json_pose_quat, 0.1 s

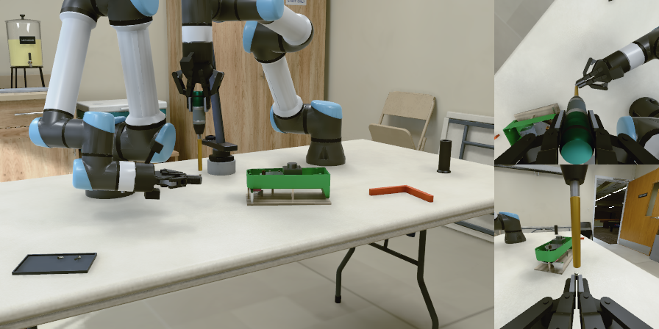R 410 -308 101, 25 96 -12, 97 -25 0, 2. L 413 -285 303, 1 0 -100, -71 -71 0, 33. Camera 1699 -909 452, -84 50 -21, 51 86 0
{"right": {"position": [0.410, -0.308, 0.101], "rotation": [0.406, -0.593, -0.456, -0.525], "gripper": 0.002}, "left": {"position": [0.413, -0.285, 0.303], "rotation": [0.000, 0.924, -0.382, 0.005], "gripper": 0.033}}

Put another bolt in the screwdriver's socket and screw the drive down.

{"right": {"gripper": 0.000}, "left": {"position": [0.412, -0.284, 0.303], "rotation": [0.000, 0.924, -0.382, 0.004], "gripper": 0.023}}
